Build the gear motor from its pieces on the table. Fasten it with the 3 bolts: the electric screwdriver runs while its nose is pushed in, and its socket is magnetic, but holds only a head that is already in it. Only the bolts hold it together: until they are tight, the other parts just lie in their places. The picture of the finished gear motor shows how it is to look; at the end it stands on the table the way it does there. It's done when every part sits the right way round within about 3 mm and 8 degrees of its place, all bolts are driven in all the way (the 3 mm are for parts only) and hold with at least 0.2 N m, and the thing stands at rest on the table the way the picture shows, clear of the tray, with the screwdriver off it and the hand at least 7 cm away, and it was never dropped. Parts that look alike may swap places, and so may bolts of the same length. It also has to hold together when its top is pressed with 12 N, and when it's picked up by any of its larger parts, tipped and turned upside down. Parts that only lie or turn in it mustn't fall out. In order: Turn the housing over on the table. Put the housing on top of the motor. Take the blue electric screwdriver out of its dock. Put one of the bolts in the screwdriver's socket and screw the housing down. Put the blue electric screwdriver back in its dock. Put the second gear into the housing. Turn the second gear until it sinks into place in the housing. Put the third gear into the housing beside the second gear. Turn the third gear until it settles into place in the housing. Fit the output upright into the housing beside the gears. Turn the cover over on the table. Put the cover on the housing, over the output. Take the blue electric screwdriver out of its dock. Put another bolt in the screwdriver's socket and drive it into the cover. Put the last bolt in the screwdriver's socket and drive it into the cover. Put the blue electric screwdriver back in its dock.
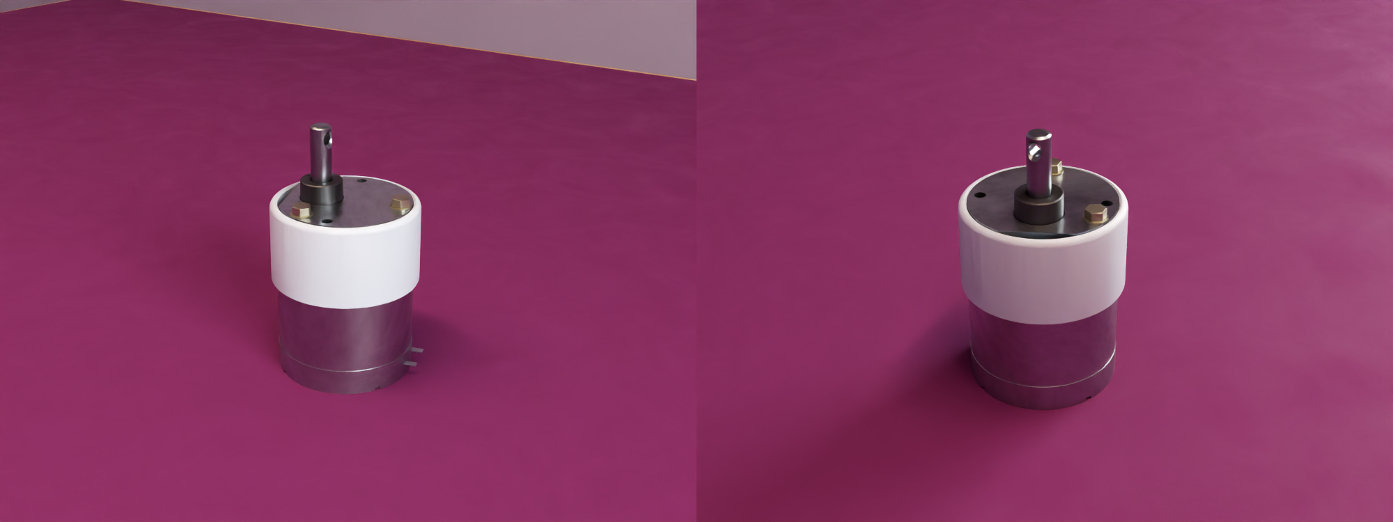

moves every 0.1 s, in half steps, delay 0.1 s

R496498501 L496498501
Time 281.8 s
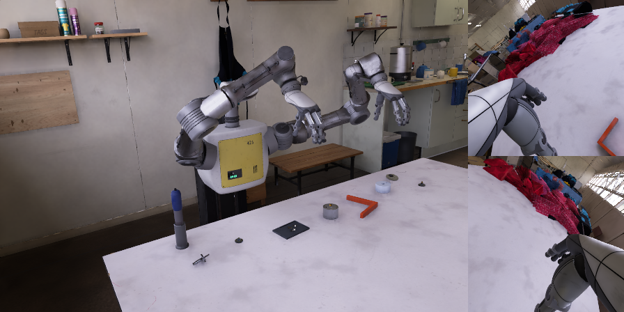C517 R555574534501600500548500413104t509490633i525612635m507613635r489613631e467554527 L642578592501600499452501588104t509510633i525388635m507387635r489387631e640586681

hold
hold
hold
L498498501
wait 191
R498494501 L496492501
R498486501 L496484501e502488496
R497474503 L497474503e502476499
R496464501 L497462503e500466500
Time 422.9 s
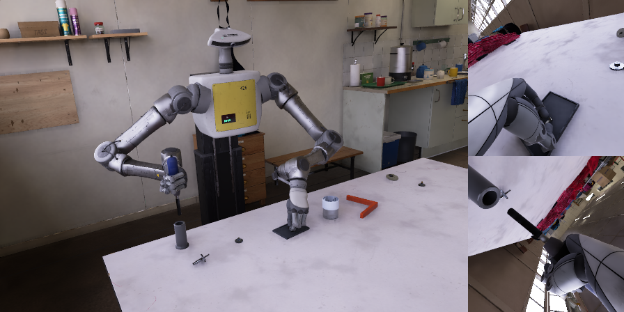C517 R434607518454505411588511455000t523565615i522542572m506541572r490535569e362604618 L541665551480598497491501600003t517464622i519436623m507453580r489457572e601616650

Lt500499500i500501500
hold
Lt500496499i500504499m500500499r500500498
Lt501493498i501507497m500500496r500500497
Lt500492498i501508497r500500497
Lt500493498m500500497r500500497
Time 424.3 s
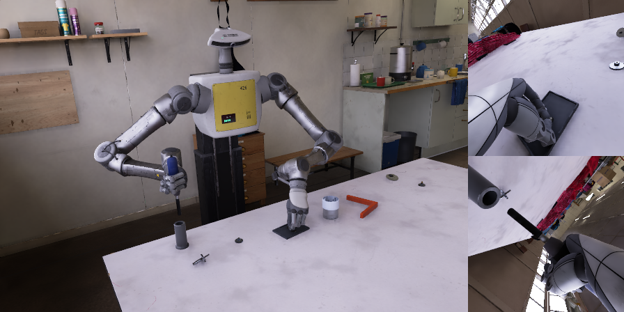C517 R434607518454505411588511455000t523565615i522542572m506541572r490535569e362604618 L541665551480598497491501600000t519457621i520443622m507453570r489455563e601616650

L501496502t500494498i501506497
L501496504t500494498m500499499r500498499
L501494504t500494498
L500492503t500494498
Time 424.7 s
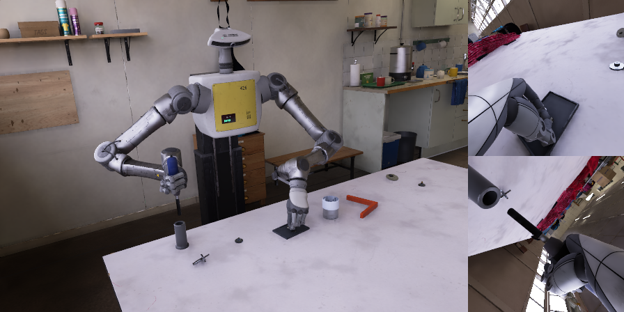C517 R434607518454505411588511455000t523565615i522542572m506541572r490535569e362604618 L541665551480598497491501600000t519457621i520443622m507452568r489454561e601616650

L501488502t500494498
L500480500t500494497
L500472500t500494497
L500472503t500494498
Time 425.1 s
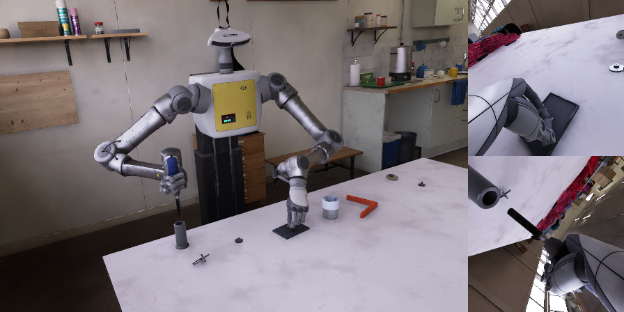C517 R434607518454505411588511455000t523565615i522542572m506541572r490535569e362604618 L541663551480598497491501600000t519456621i520443622m507451568r489453560e602615650

L501478504t500494498
Ri501506488 L501488502t500494498
L501494502t500494498
Lt500494498
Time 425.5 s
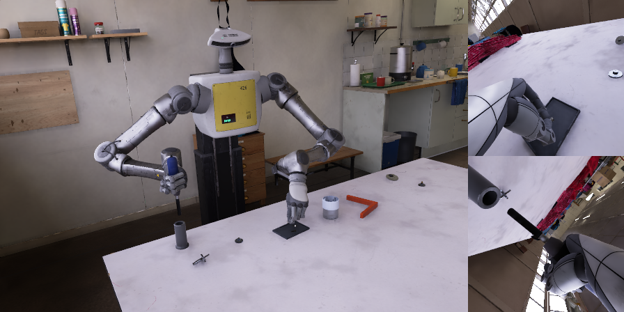C517 R434607518454505411588511455000t523565615i522542572m506541572r490535569e362604618 L541659551480598497491501600000t519456622i520443622m507451568r489453560e603613649

Lt500494498
Lt500494498
Lt500494498
Lt500495498
hold
Lt500495497
Ri500507488
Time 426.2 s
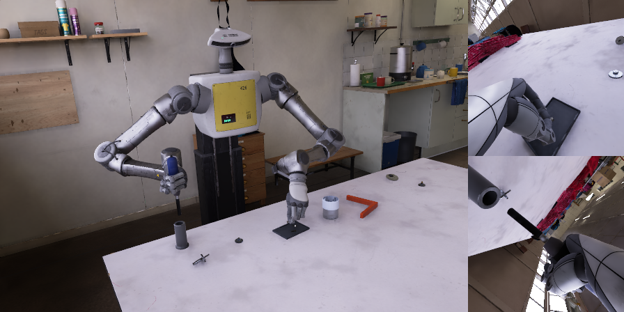C517 R434607518454505411588511455000t523565615i522542571m506541572r490534569e362604618 L541658551480598497491501600000t519456622i520443622m507451568r489453560e603613649

Rm500510492 Lt500494498
Lt500494498
Lt500494498
Lt500494498
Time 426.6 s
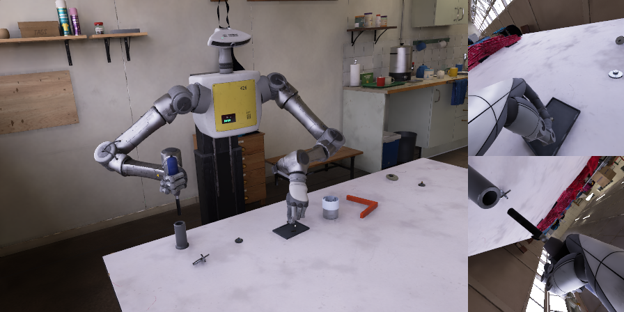C517 R434607518454505411588511455000t523565615i522542572m506541572r490535569e362604618 L541658551480598497491501600000t519456622i520443622m507451568r489453560e603613649

Lt500494498
Lt500494498
Rr498511488
hold
Rm499509491 Lt500495497
Lt500495497
hold
Ri500507488 Lt500494498
Lt500494498
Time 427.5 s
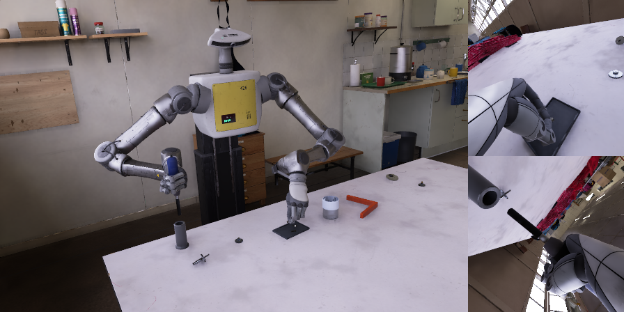C517 R434607518454505411588511455000t523565615i522542572m506541572r490534569e362604618 L541658551480598497491501600000t519456621i520443622m507451568r489453560e603613649

R504496502 L503496500500498503500t500494498
R512496498503500497500 L506488495501496507500t500494498
R526494494505498493500 L511480488504492515500t500494498
R547494491508494491500r499512488 L521470478507486525500t500494498
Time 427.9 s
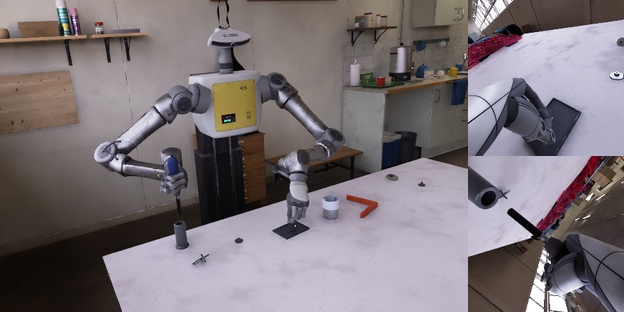C517 R435607518454506411588511455000t523565615i522542572m506541572r490534569e362605617 L541658550478597497489501599000t519456622i520443622m507451568r489453560e603613649

R567490487508492488500 L529458469509480537500t500494498
R583488479512492486500 L537446460509476547500t500494498
R592486474513492482500 L543440455510474554500
R596486476515490480500 L548438454507472556500
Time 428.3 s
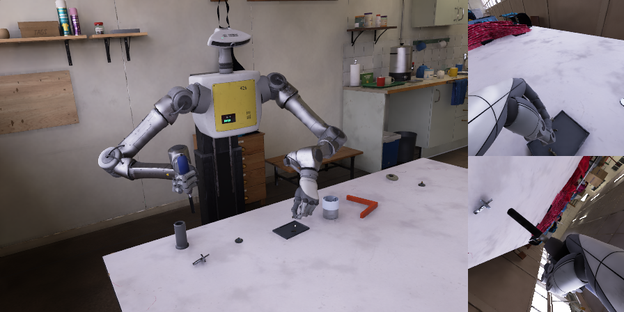C517 R448607514458514410591507459000t523565615i522542572m506541572r490534569e370609608 L546649544455589499478490597000t519456622i520443622m507451568r489453560e605611648

R596488479515488480500 L546438455504470556500t500495497
R593488479513488482500e567514436 L540440457501470556500t500495497
R594488476513490482500 L534444460497472554500
R592490474513490482500 L532450464495476548500t500494498e494506499
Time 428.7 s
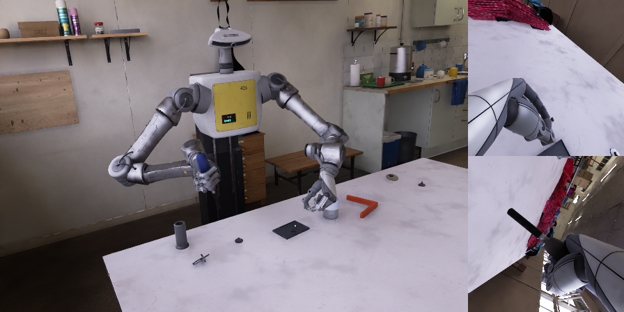C517 R468605509467527410594498465000t523565615i522542572m506541572r490534569e384614594 L554636533424565489466475590000t519456621i520443622m507451568r489453560e606609648

R594492473515488480500 L526460472494480538500
R594490476515488480500m500510492 L519472482497486525500
R594488476513490482500 L511484491497492515500t500494498
R592488477513490482500 L506492498498496507500t500494498
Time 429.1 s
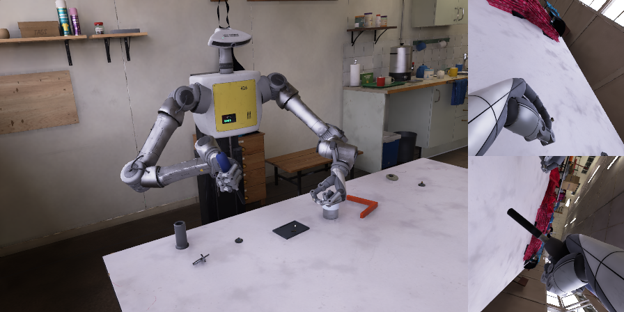C517 R488605503477539411595489471000t523565615i522542572m506541572r490534569e400617583 L559627526412541476461467586000t519456622i520443622m507451568r489453560e605611649

R591488476513490482500 L501498502t500495498
R589488477513490482500
R585488478513490482500
R577490481512490483500
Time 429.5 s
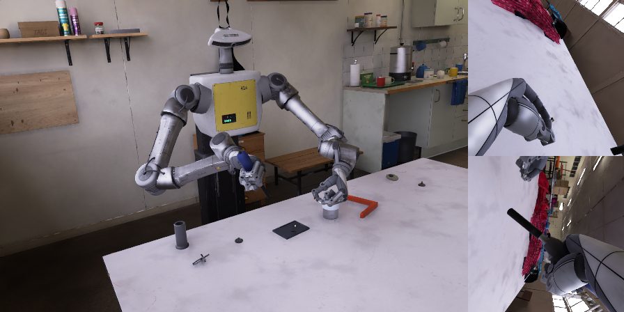C517 R507604497488549414595480475000t523565615i522542572m506541572r490534569e416617575 L560626525411538475461466586000t519456622i520443622m507451568r489453560e604611649

R569492483509490485500r499512489
R563494485507492487500m500509491
R557494488508494488500
R552498489508494488500r498512489
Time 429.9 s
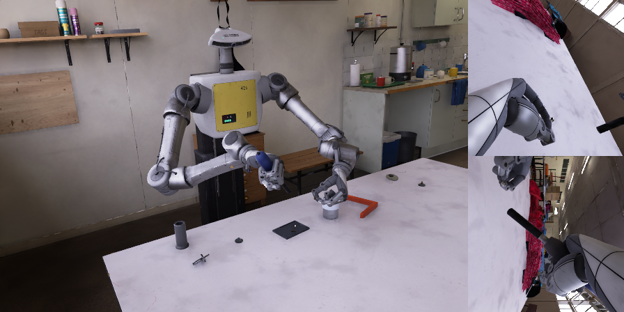C517 R523603493498555417594472479000t523565615i522542572m506541572r490535569e428616571 L560626525411538475461466586000t519456622i520443622m507451568r489453560e604611649

R548500492507494489500
R542508497507496492500
R535512505503498495500
R528520513502498496500
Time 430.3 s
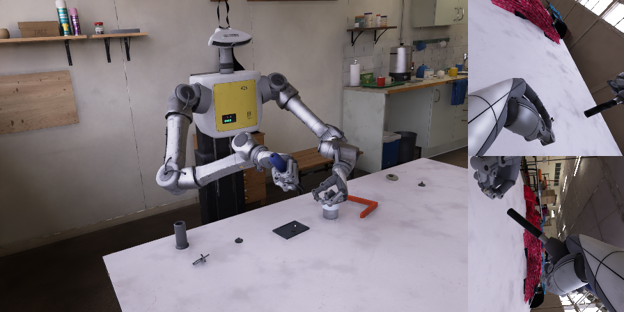C517 R534604491505559420593467481000t523565615i522542572m506541572r490535569e436616570 L560626525411538475461466586000t519456622i520443622m507451568r489453560e604611649

R522522518
R515520519
R511514517
R508508514e507502502
